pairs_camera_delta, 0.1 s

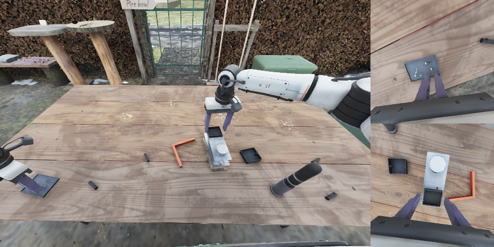R 145 23 600, 0 69 72, -100 7 -6, 78. L -602 260 505, -4 79 62, 96 20 -19, 14. Base. Head -3 46. Camera 581, 0 -69 -72

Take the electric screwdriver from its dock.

R: position x=+9 y=-14 z=-24 rotation rx=+0.0 ry=+3.5 rz=+3.6 grip=-8 | L: position x=+0 y=+0 z=+0 | head pan=+0.1 tilt=+0.1
